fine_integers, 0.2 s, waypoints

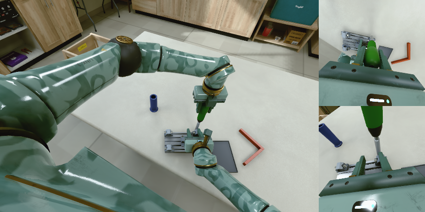R 488 77 63, 76 44 -47, 50 -86 0, 39. L 524 73 197, 1 0 -100, 50 -86 0, 36. Base. Camera 99 38 718, 53 31 -79, 50 -87 0
48823,7733,6256,-24016,-6487,-14411,3902,52396,7272,19670,-30325,-8191,-172,3559,0,0,0

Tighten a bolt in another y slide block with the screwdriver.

48807,7731,6268,-24017,-6480,-14422,3902,52383,7269,19777,-30327,-8184,-172,2596,0,-11,-3
